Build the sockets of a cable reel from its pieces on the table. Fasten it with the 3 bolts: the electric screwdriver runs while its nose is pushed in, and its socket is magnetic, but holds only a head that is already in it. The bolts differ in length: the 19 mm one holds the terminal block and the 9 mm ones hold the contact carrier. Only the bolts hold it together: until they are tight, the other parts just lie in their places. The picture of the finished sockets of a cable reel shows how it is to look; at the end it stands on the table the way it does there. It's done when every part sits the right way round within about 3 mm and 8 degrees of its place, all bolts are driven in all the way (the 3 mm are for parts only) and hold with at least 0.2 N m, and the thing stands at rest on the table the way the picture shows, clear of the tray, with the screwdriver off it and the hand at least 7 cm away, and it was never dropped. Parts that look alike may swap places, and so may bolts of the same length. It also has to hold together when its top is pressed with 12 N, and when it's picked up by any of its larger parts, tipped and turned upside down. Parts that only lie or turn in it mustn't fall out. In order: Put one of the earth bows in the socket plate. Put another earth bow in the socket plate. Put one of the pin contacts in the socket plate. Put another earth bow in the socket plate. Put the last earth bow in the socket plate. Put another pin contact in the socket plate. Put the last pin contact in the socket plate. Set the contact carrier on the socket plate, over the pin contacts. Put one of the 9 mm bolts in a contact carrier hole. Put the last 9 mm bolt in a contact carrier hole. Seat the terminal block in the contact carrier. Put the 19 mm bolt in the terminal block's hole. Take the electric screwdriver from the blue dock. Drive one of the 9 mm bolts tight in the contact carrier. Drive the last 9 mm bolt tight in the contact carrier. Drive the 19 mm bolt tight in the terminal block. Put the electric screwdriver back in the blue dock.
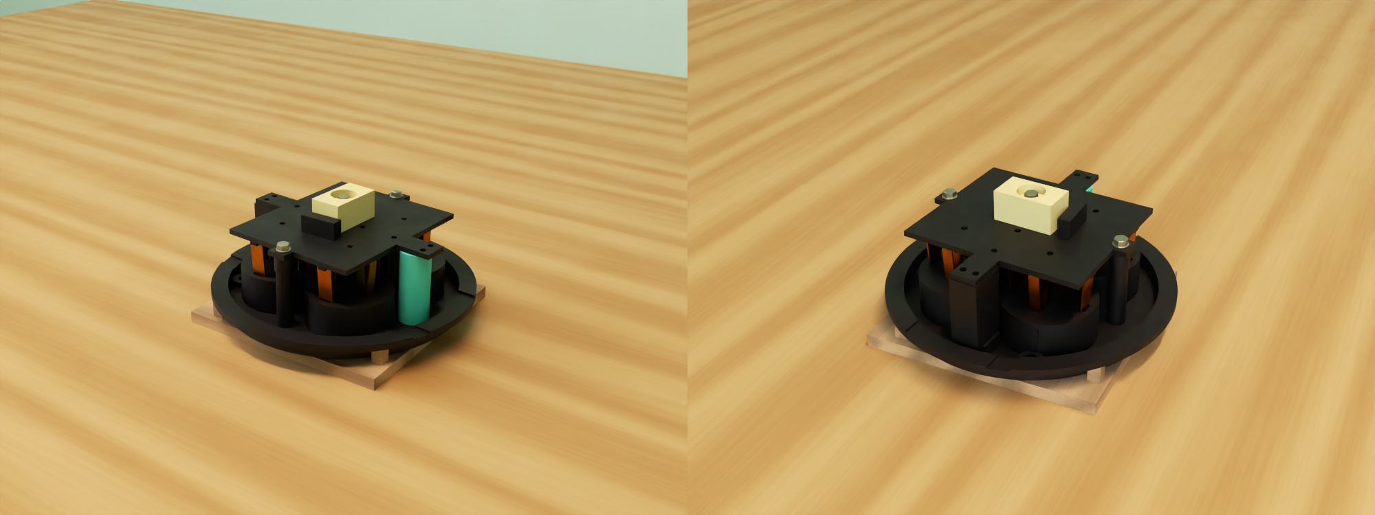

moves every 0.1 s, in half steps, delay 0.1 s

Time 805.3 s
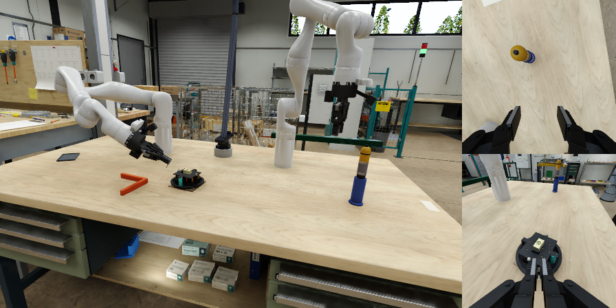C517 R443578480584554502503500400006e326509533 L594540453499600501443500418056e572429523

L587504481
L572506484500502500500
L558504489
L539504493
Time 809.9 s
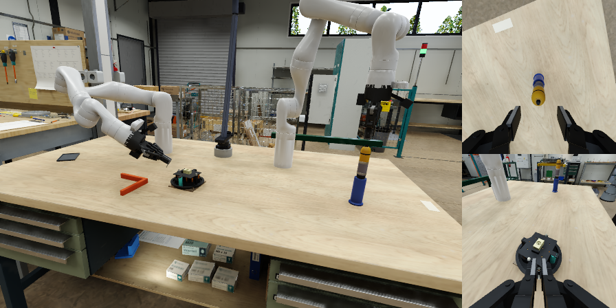C517 R443578480584554502503500400006e326509533 L616541449500600501442500419056e579432512

R545500500
R559502502501500496500
R567500502499500496500
R561500502499502496500
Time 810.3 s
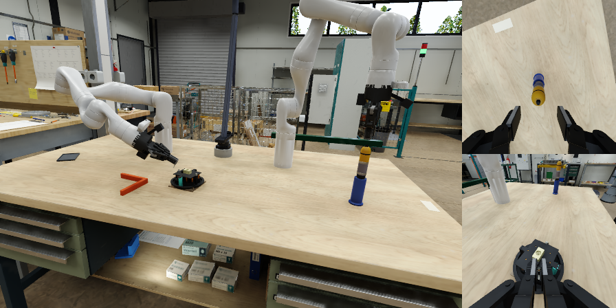C517 R451578480585553503503500400006e329509528 L616541449500600501442500419056e579432512

R549502501
R533508502
R516512500
R504512499
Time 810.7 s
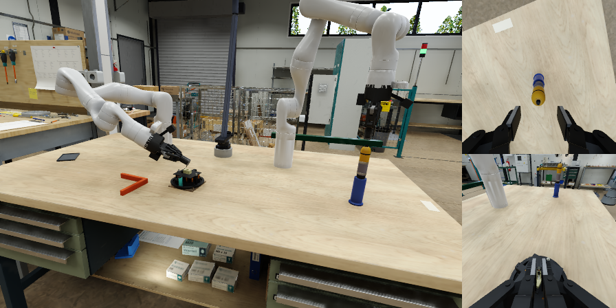C517 R462579480586551502502500400006e334511522 L616541449500600501442500419056e579432512

R500510500
R500506500
R500504500
R500502500500500498500
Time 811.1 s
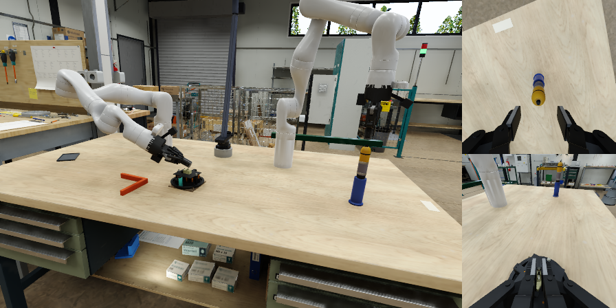C517 R462581480586551502502500400006e334512521 L616541449500600501442500419056e579432512

R500502500500500492500
R498502500501500486500
R494502499501500478500
R492500500501500469500
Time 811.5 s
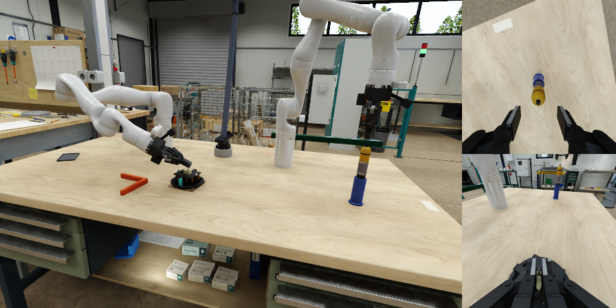C517 R462581480588547502502500400006e332518522 L616541449500600501442500419056e579432512

R490502500500500467500
R490504500500500467500
R492504500501500469500
R494504501502500476500
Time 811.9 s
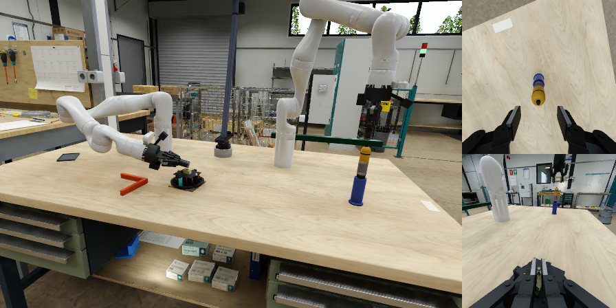C517 R460581480597526502502499400006e326543529 L616541449500600501442500419056e579432512

R496500499501500486500
hold
hold
hold
